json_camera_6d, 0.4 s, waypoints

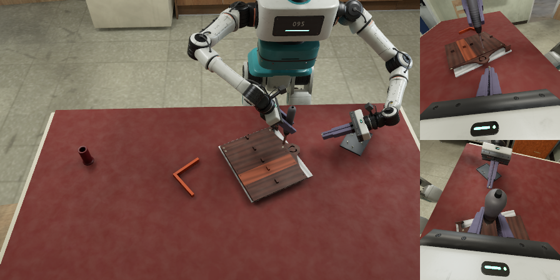R 327 -53 1381, 66 41 62, 8 79 -61, 31. L 492 -19 1464, -87 29 39, 1 -79 61, 2. Base. Camera 1235, -2 -61 -79
{"right": {"position": [0.327, -0.053, 1.381], "rotation": [0.746, -0.449, -0.493, 0.076, 0.792, -0.606], "gripper": 0.031}, "left": {"position": [0.492, -0.019, 1.464], "rotation": [-0.489, -0.532, -0.691, 0.006, -0.795, 0.607], "gripper": 0.002}, "base": [0.000, 0.000, 0.000]}

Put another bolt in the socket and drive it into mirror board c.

{"right": {"position": [0.327, -0.054, 1.380], "rotation": [0.745, -0.449, -0.493, 0.076, 0.792, -0.606], "gripper": 0.000}, "left": {"position": [0.458, -0.015, 1.455], "rotation": [-0.268, -0.588, -0.763, -0.006, -0.791, 0.612], "gripper": 0.004}, "base": [0.000, 0.000, 0.000]}
